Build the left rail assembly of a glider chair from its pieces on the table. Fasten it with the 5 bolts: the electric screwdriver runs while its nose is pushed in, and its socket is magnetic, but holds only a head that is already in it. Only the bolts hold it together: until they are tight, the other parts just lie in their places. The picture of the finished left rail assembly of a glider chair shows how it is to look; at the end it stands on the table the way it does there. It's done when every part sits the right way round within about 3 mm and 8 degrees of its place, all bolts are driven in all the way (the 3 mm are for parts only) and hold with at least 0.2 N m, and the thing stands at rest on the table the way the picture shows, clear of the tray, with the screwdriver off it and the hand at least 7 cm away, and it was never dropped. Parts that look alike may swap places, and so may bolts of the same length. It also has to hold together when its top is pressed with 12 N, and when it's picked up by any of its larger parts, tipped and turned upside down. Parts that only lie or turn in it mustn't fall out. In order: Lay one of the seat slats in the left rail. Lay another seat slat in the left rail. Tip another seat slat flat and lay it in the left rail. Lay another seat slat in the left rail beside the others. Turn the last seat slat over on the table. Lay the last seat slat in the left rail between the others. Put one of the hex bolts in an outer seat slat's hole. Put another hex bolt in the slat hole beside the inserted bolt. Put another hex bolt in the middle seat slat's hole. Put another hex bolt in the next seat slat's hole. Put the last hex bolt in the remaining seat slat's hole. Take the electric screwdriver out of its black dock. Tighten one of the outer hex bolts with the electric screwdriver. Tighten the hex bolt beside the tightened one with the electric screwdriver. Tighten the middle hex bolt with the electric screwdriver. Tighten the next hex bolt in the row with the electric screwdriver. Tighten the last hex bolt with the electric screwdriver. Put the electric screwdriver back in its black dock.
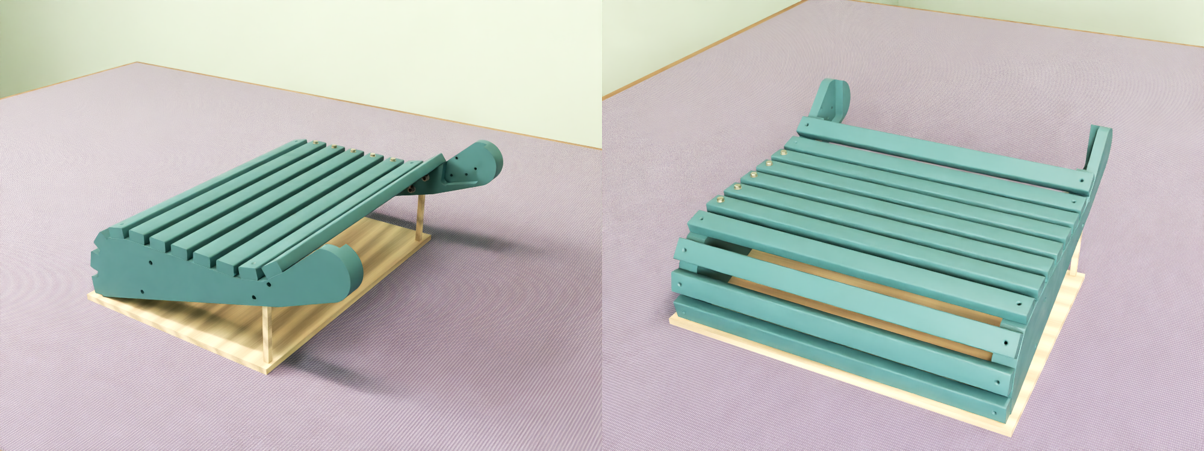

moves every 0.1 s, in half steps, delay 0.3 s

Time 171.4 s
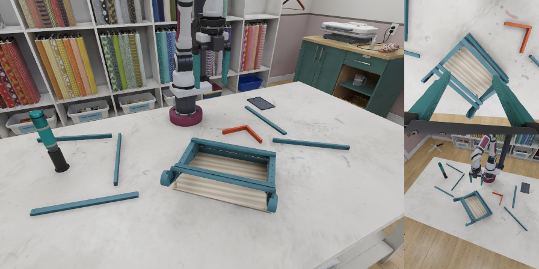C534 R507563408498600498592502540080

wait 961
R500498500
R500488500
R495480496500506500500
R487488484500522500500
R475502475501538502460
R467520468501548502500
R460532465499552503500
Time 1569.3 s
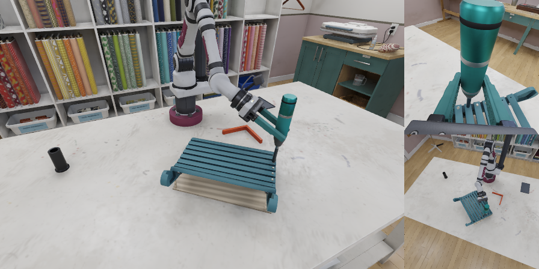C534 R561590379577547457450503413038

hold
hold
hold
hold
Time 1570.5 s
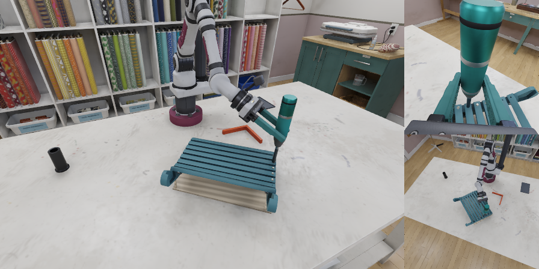C534 R562590379577547457450503413038

hold
R500504500
hold
hold
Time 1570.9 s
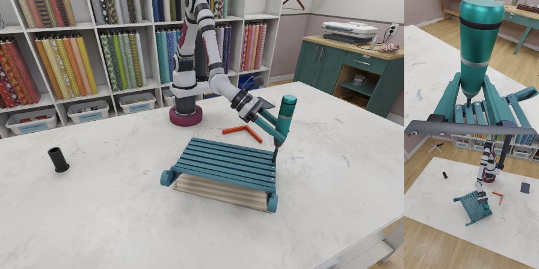C534 R562591380577547457450503413038

hold
hold
hold
hold
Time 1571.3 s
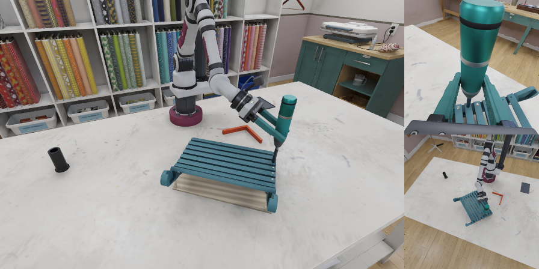C534 R562591380577547457450503413038

R500504500
hold
hold
hold
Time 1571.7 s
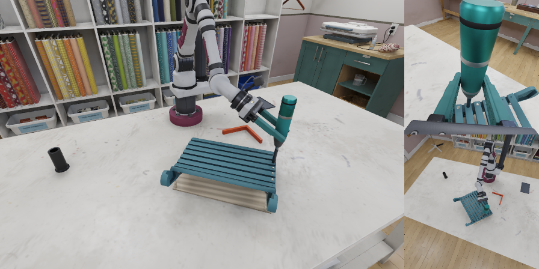C534 R562591380577547457450503413038

hold
hold
R499504498
hold
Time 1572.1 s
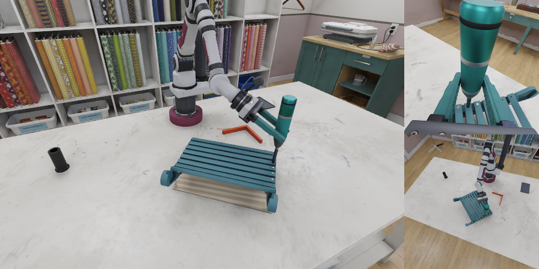C534 R562591380577547458451503413038

hold
hold
hold
hold
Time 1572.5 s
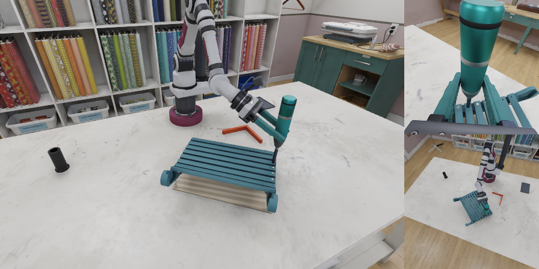C534 R562591380577547457450503413038

hold
hold
hold
hold
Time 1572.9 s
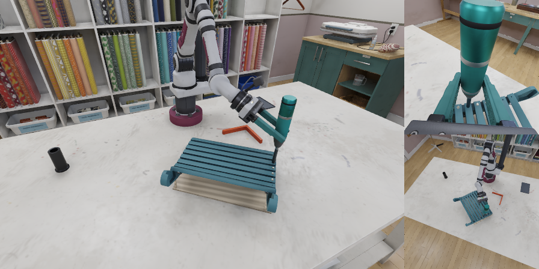C534 R562591380577547457450503413038

hold
hold
hold
hold
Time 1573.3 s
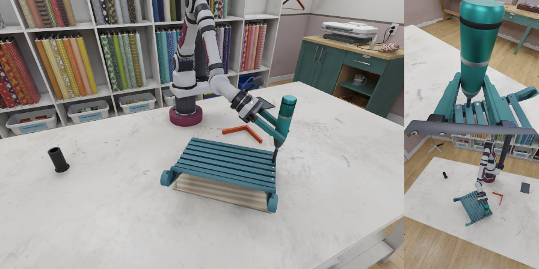C534 R562591380577547457450503413038

hold
hold
hold
hold
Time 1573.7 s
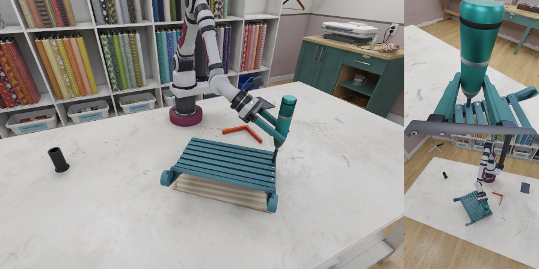C534 R562591380577547457450503413038

hold
hold
hold
hold
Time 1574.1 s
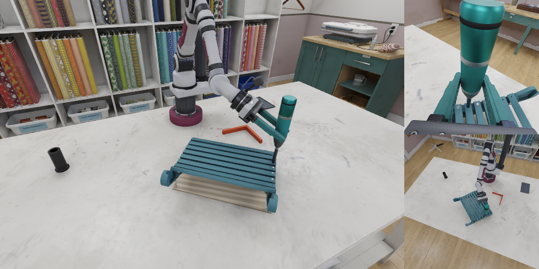C534 R562591380577547457450503413038

hold
hold
hold
hold
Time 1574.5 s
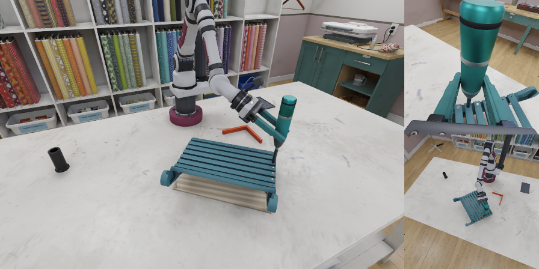C534 R562591380577547457450503413038

hold
hold
hold
hold
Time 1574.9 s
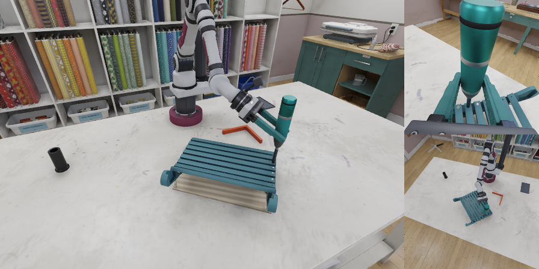C534 R562591380577547457450503413038

hold
hold
hold
hold
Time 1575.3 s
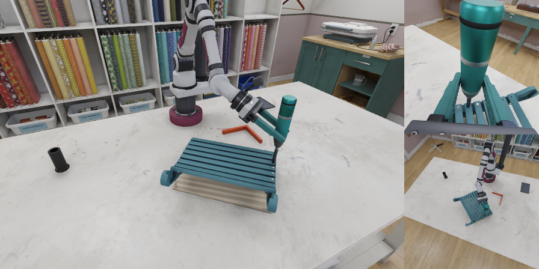C534 R562591380577547457450503413038

hold
hold
hold
hold
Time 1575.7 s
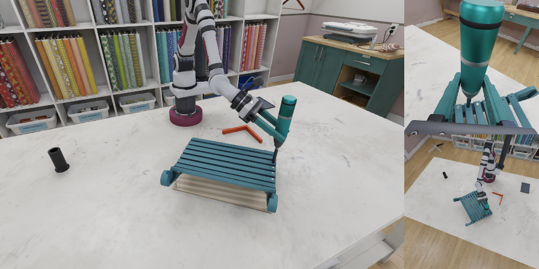C534 R562591380577547457450503413038

hold
hold
hold
hold
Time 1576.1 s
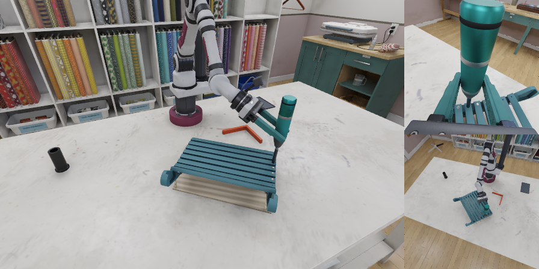C534 R562591380577547457450503413038

hold
hold
hold
hold
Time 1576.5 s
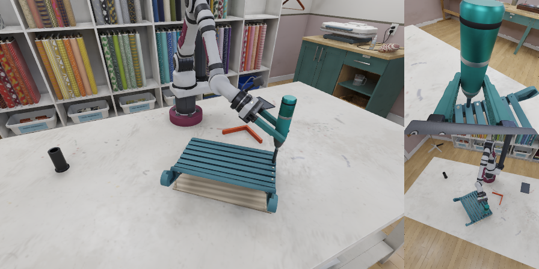C534 R562591380577547457450503413038

hold
hold
hold
hold
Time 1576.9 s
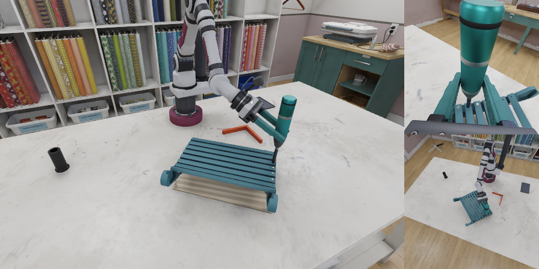C534 R562591380577547457450503413038

hold
hold
hold
hold
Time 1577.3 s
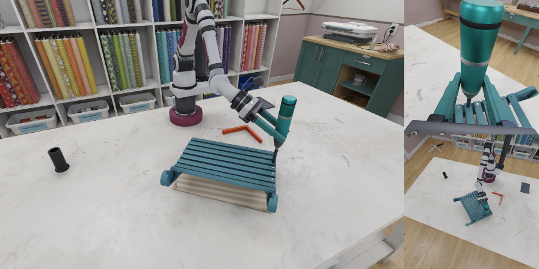C534 R562591380577547457450503413038

hold
hold
hold
hold
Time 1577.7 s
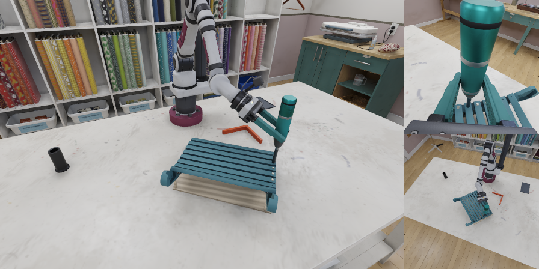C534 R562591380577547457450503413038

hold
hold
hold
hold
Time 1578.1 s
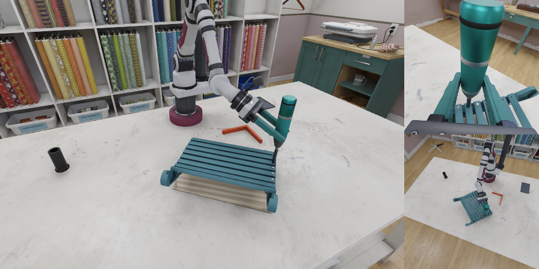C534 R562591380577547457450503413038

hold
hold
hold
hold
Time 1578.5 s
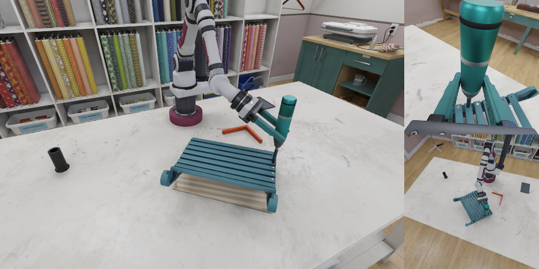C534 R562591380577547457450503413038

hold
hold
hold
hold
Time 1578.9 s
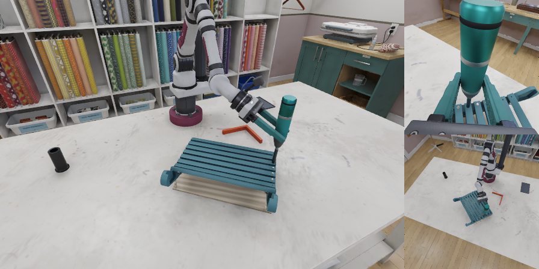C534 R562591380577547457450503413038

hold
hold
hold
hold
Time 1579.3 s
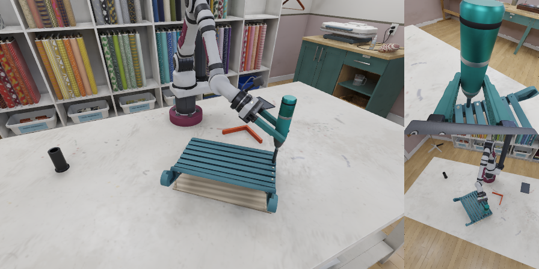C534 R562591380577547457450503413038

hold
hold
hold
hold
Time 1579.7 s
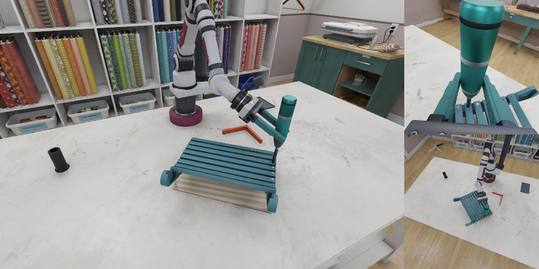C534 R562591380577547457450503413038

hold
hold
hold
hold
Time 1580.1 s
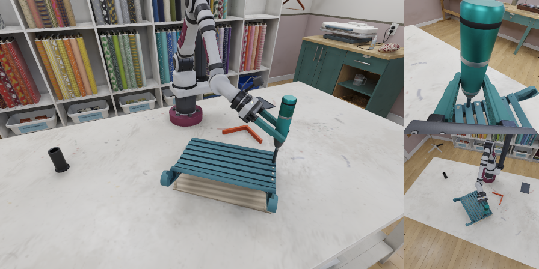C534 R562591380577547457450503413038

hold
hold
hold
hold
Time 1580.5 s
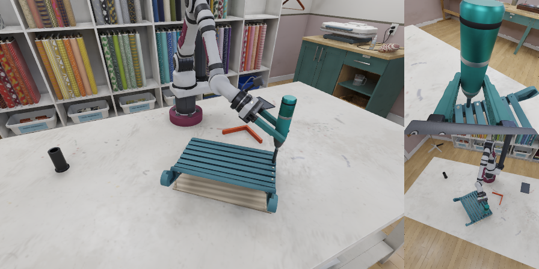C534 R562591380577547457450503413038

hold
hold
hold
hold
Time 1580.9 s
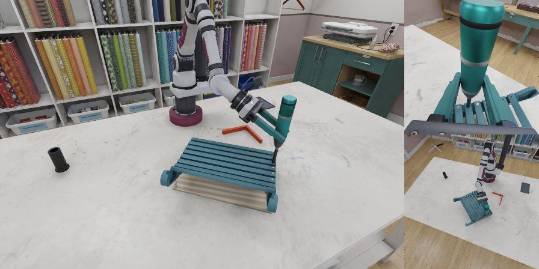C534 R562591380577547457450503413038

hold
hold
hold
hold
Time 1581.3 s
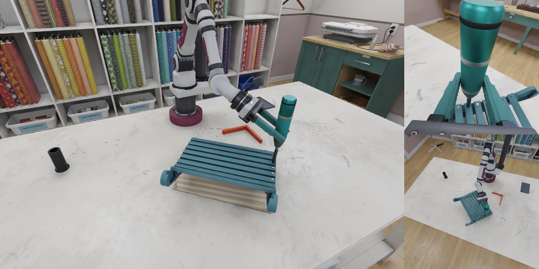C534 R562591380577547457450503413038

hold
hold
hold
hold
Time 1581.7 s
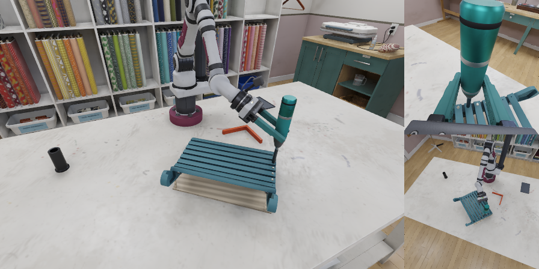C534 R562591380577547457450503413038

hold
hold
hold
hold
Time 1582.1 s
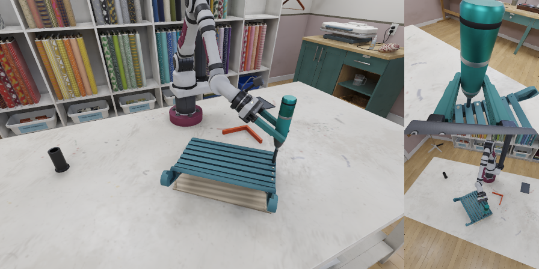C534 R562591380577547457450503413038

hold
hold
hold
hold
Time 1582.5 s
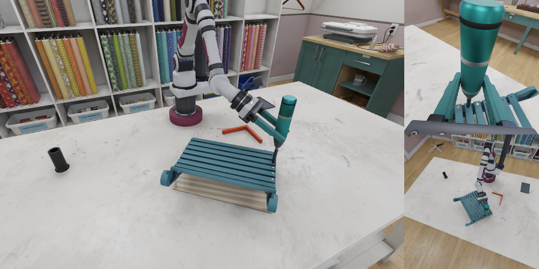C534 R562591380577547457450503413038

hold
hold
hold
hold
